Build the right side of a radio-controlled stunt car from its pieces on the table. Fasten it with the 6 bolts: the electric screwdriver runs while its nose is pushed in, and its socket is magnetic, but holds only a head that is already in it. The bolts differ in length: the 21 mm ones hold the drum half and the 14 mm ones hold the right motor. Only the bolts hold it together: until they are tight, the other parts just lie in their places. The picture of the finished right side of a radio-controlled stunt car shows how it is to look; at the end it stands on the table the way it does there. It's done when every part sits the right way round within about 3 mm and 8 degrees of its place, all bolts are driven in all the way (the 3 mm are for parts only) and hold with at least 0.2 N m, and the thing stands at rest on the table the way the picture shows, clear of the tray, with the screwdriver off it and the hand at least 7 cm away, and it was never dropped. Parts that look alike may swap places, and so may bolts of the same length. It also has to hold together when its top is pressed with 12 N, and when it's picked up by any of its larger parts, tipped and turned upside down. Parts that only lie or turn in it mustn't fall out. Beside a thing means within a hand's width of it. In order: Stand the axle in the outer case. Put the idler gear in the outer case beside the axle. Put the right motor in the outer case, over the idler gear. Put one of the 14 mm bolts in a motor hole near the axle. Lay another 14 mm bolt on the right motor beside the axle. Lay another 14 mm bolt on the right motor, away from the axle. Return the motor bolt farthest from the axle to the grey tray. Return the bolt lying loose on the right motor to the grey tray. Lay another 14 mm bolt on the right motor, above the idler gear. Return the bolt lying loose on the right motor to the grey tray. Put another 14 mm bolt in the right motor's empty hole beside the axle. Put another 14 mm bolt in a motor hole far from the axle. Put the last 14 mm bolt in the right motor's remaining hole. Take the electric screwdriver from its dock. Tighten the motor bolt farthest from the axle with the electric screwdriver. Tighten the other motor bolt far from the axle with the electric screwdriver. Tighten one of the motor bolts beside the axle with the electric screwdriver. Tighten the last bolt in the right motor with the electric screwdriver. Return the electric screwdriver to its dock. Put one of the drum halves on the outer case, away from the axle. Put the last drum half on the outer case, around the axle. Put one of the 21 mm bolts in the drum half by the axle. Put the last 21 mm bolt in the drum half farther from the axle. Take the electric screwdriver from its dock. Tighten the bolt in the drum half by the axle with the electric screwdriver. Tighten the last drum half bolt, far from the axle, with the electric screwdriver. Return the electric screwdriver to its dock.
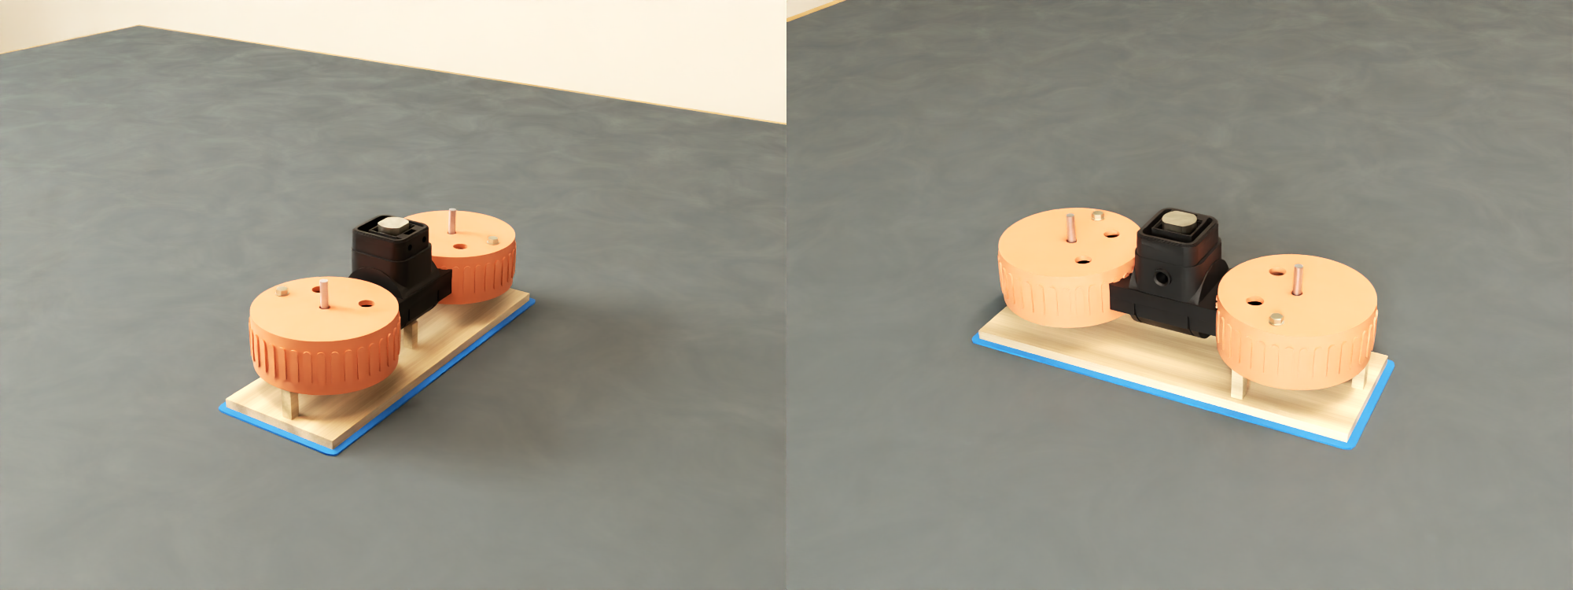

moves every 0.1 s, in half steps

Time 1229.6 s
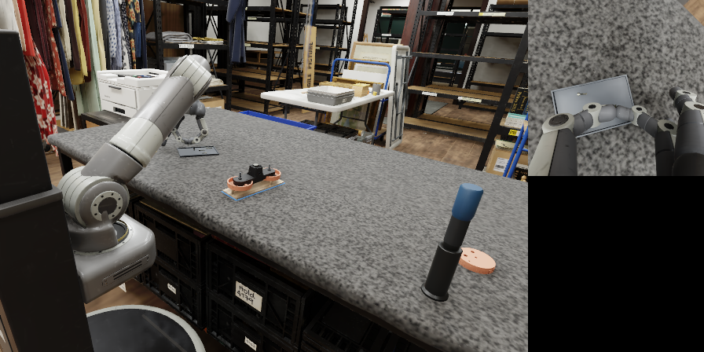C524 R431599548498591459401494491000t500489658i530596675m500508660r470597674e449530479

hold
hold
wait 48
R501502498
R501506494
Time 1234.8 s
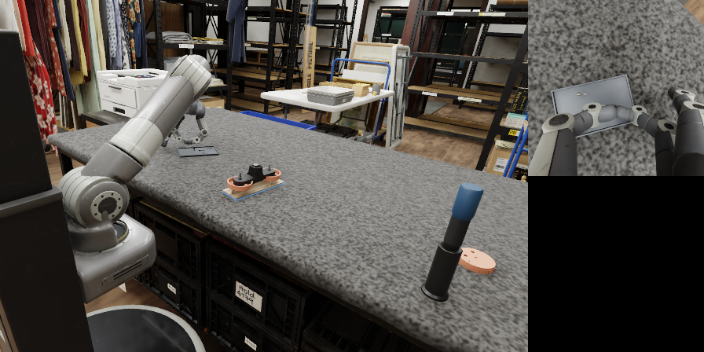C524 R432599548498591459401494491000t500489658i530595676m500508660r470594677e449530479

R500510488
R500514484
R501518485
R501518485e517504489
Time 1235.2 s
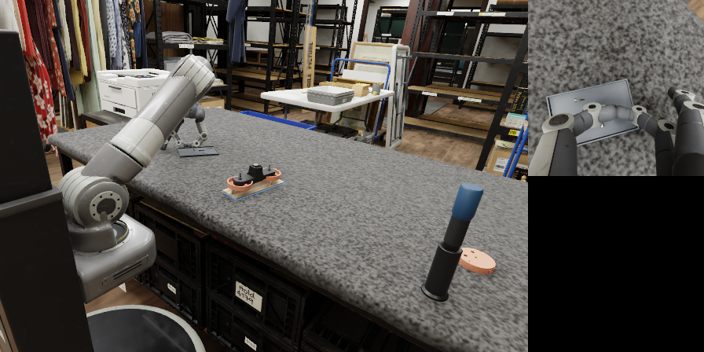C524 R432602545498591460401494492000t500489658i530595676m500508660r470596676e451530476

R501518487
R499518490499498497500
R498516492
hold
